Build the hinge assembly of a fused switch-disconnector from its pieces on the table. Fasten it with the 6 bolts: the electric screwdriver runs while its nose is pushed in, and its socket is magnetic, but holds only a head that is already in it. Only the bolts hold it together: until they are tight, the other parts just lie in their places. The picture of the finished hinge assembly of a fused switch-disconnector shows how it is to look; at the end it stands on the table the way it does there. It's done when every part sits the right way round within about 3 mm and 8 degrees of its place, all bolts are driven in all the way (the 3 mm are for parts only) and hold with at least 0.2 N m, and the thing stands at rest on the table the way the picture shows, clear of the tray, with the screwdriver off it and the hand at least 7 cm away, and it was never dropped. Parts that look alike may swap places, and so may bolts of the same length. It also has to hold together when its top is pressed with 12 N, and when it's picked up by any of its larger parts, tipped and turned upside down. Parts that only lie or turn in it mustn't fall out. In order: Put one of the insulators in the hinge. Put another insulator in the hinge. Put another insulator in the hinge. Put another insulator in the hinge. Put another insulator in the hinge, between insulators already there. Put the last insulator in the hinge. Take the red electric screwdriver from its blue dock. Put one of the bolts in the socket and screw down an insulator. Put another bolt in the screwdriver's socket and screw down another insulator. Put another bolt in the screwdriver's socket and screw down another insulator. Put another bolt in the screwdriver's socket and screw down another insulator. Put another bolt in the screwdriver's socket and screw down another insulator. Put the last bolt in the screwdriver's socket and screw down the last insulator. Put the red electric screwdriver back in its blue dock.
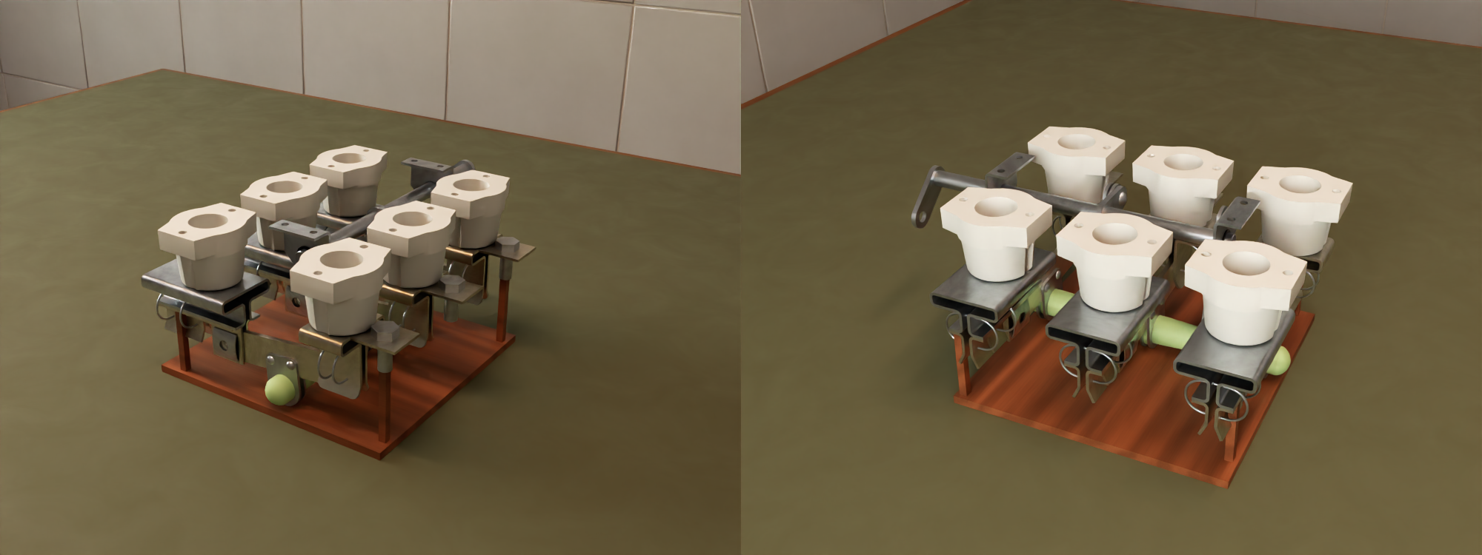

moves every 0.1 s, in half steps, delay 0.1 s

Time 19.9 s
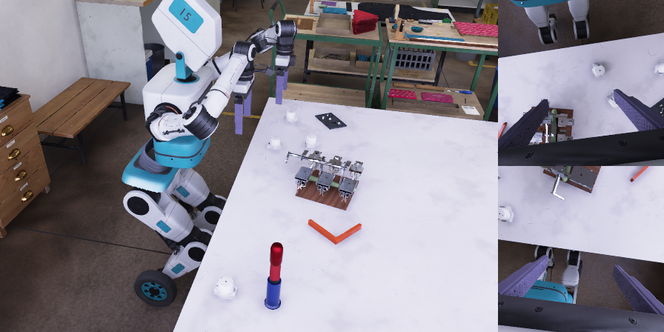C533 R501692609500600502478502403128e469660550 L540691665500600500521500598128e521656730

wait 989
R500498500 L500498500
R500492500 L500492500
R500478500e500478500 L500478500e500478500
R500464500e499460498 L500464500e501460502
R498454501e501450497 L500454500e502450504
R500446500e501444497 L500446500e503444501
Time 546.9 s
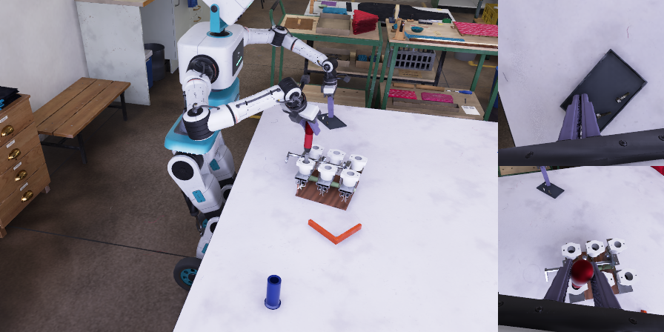C533 R564697608540579547575501434034e468664554 L613761761514599496468500405004e542672799

hold
hold
hold
hold
hold
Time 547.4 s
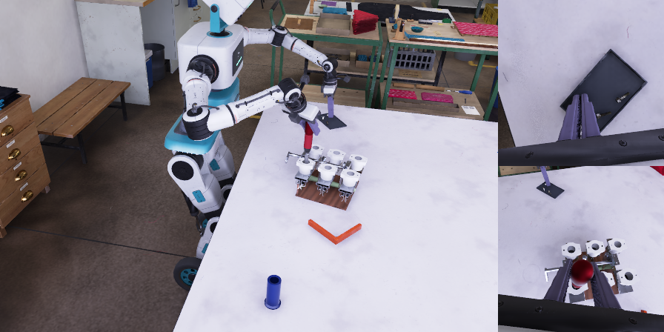C533 R564698608540579547575501434034e468664554 L613761761514599496468500405004e542672799

hold
R500514500
hold
hold
hold
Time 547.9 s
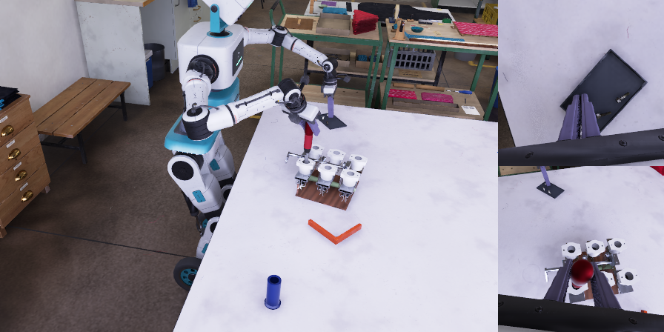C533 R564698608540579547575501434034e467664554 L613761761514599496468500405004e542672799

R502514499
hold
hold
hold
hold
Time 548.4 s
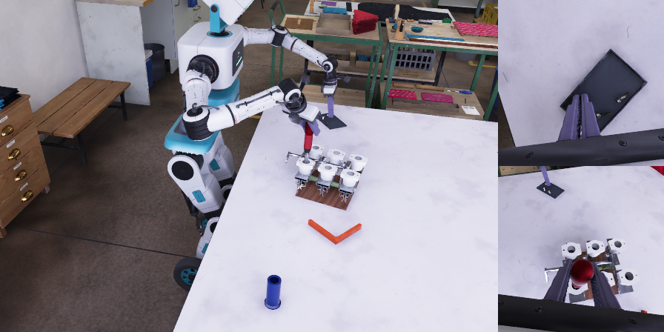C533 R564698608540579547575501434034e468664554 L613761761514599496468500405004e542672799

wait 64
R500512500 L500502500
R500508500 L500496500
R500502500 L499486498
R500488500 L498470496499498503500
R501472502 L493460490498496505500
R501452502 L482458475495492512500
R498440505 L468462460492486520500
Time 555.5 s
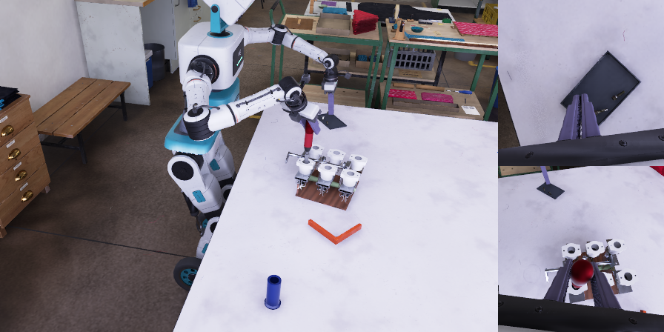C533 R565694608540579547575501434034e469663554 L612754759511599495471498404004e542669800

R498444517 L452472439489478531500
R495452534 L440478425487472539500
R495464559500502500500e527488504 L436480416486470541500
R492476579500504500500 L435482415486468541500
R492484592 L435482415485468540500
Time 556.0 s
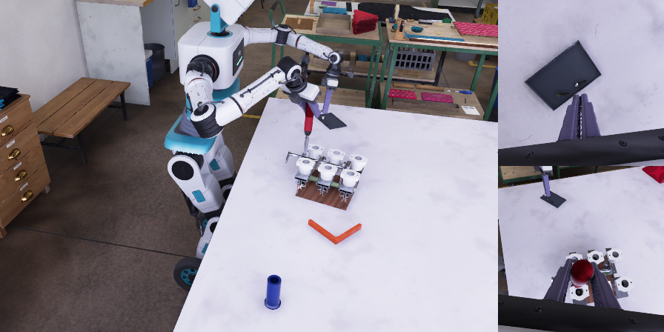C533 R563681618541579546574501433034e477660555 L598747740483597482497482402004e548669792

R491490598502502499500 L436478414483468541500
R490490600502504499500e559490518 L438476413484468542500
R490488600 L438476413484468542500
R490488600500502500500e576482532 L439476415483468541500
R490490600501502502500 L442476415483468541500e497530499
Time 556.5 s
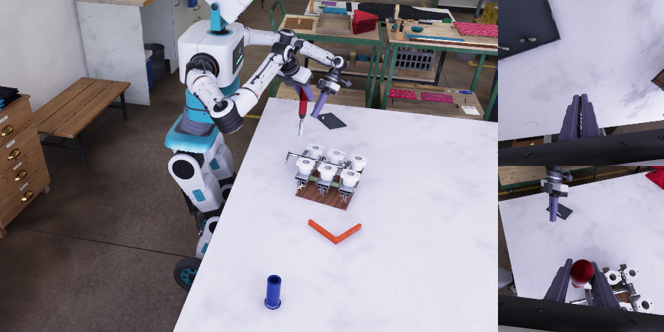C533 R561678645543579544572500430034e495658562 L580741716457580460536474410004e550673787

R488490601501504502500e579474547 L441476414483468541500
R488490597500504500500 L441476414484470542500e492538506
R489484590e565464554 L445470414483468541500
R490494575502502499500 L444476414483468541500e486542512
R495490550502502499500 L448468414483468541500
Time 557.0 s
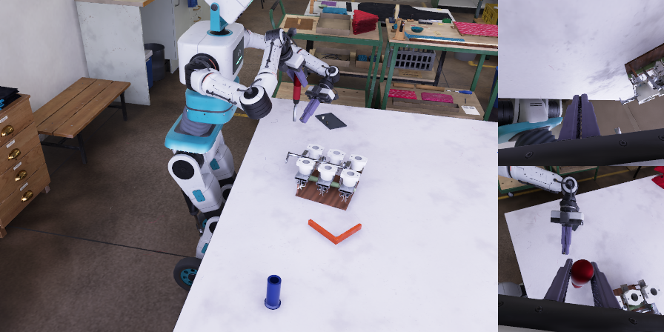C533 R558676671544579543570500428034e515650576 L565734692447553434569483430004e547684788

R495494530 L451470420486470537500
R499498512 L458472434487474532500
L469472451490480523500
L482474471494488514500
L493478486497494506500
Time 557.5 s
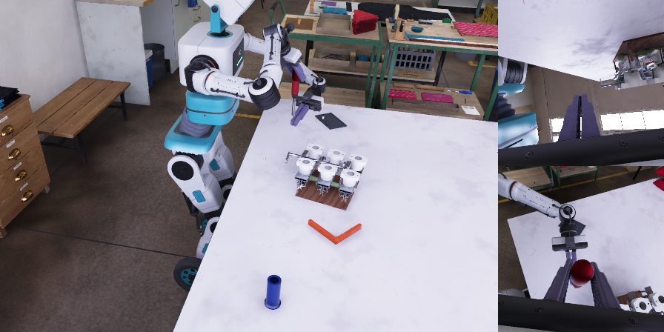C533 R557675676544579543569500428034e517649579 L554726674452529417586499449004e543689790

L497484495
R498498501 L499492498498500501500
L500496500
L500498500
hold
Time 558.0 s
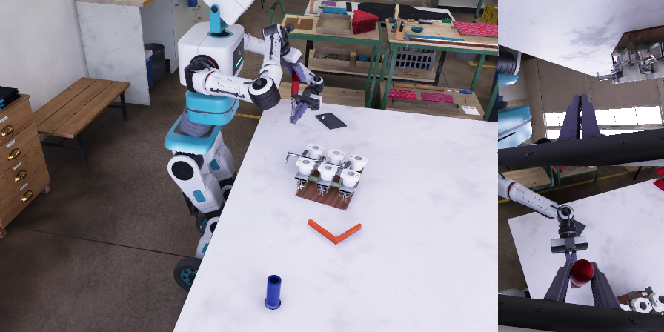C533 R557675677544579543569500428034e517649579 L553723673453527416587501451004e543689790

hold
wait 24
L500498500
L503494501
L503490501499500498500
L500490500
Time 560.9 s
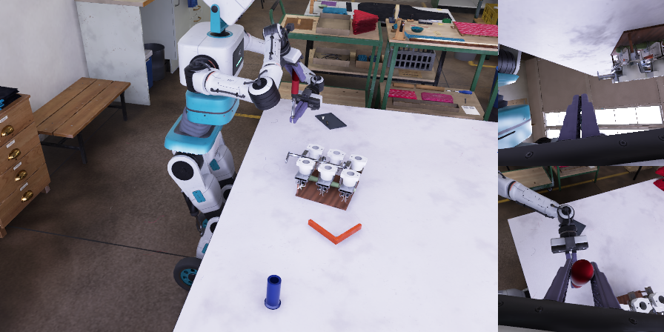C533 R557675677544579543569500428034e517649579 L554721673453527416587500451004e543688790

L500492500
L502496499
L503498501
L501498502
L499498503
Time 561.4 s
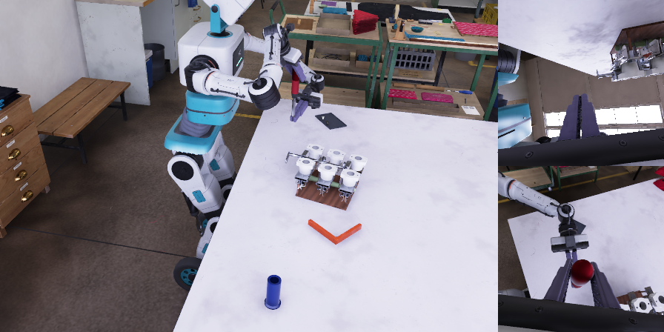C533 R557675677544579543569500428034e517649579 L554720673453527416587500451004e544688791

L496498500
hold
L498498496
L501498497
R500500500 L502496499
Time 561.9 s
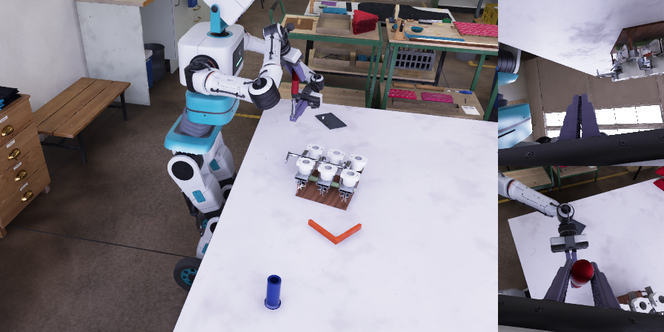C533 R557675676544579543569500428034e517649579 L554720673453527416587500451004e544687791

L501494502
L501492502
L500492500
L500492500
L500492500
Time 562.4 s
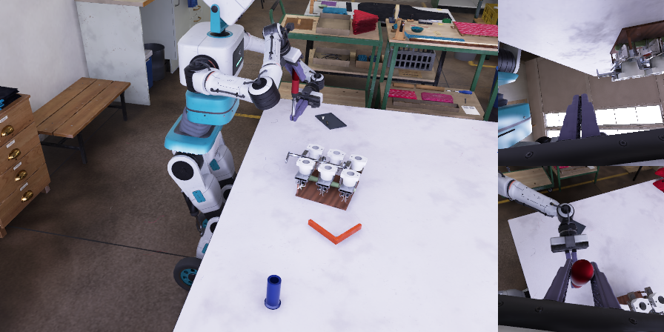C533 R557674677545578543569500428034e517649579 L554720673453528416587500451004e544687791

hold
hold
L500500500
hold
L500500500
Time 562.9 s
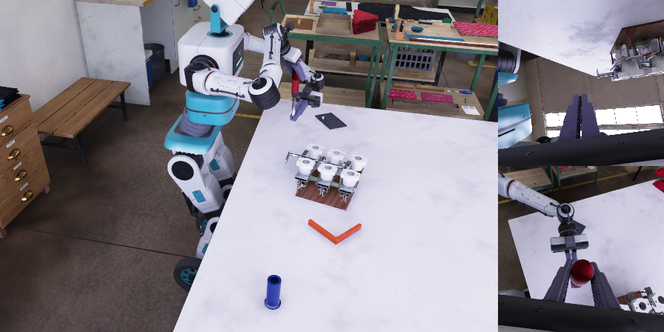C533 R557674677545578543569500428034e517649579 L554720673453528416587499451004e544687791

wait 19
L500498500
L500502500
L503506501
L503504501
L500498500
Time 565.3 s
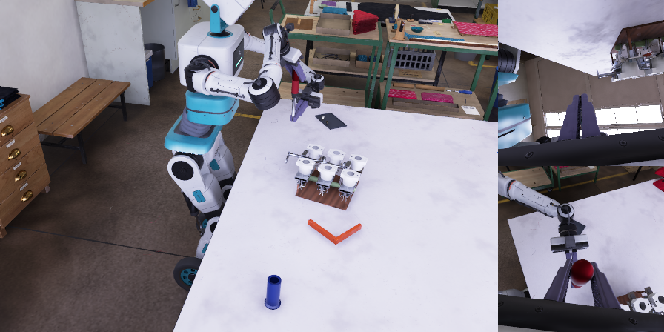C533 R557675676545579543569500428034e517649579 L554720673453527416587499451004e544688790

L500496500
L503494501
L501496502
L499496503
L498496501
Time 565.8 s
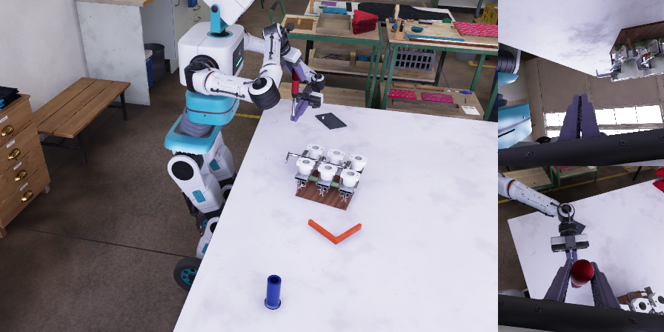C533 R557675677545579543569500428034e517649579 L554720673453528416587500451004e544687791

L497496499
L498496496
hold
L502494499
L501492502
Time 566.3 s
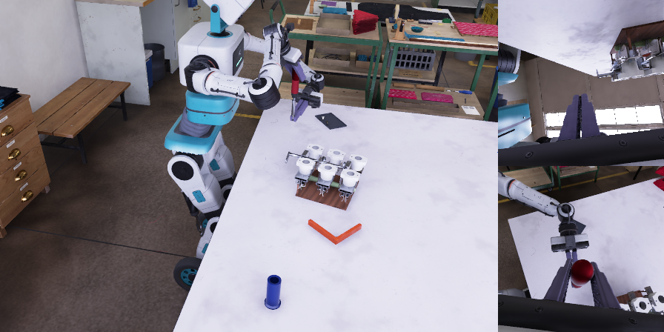C533 R557675676544579543569500428034e517649579 L554720673453528416587500451004e544687791

hold
L500492500
L500490500
hold
hold
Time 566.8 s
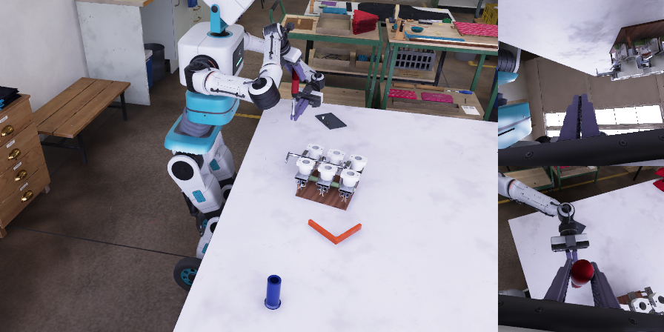C533 R557674677544578543569501428034e517649579 L554719673453528416587500451004e544686791

hold
L500500500
L500502500
L501502502
hold
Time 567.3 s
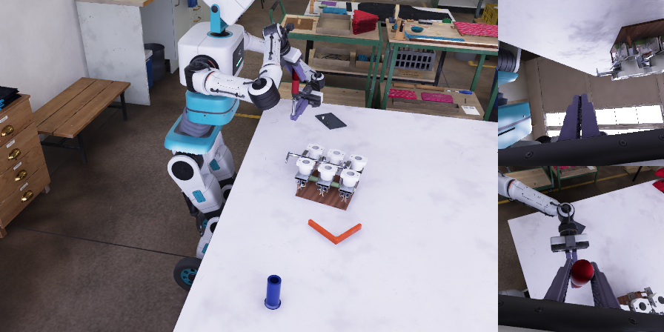C533 R557675677545578543569500428034e517649579 L554719673453528416587499451004e544687791

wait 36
L500500500500500500515
hold
hold
hold
hold
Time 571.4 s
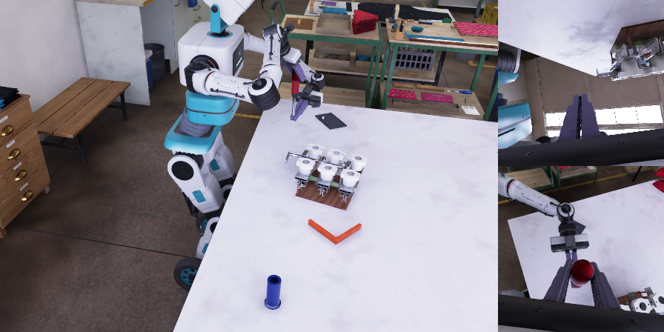C533 R557675676544579543569500428034e517649579 L554719673453527416587499451018e544687791

hold
hold
R500492500 L503498505
R500486500 L507496512
R504476498 L511492521
R506470494 L519490531
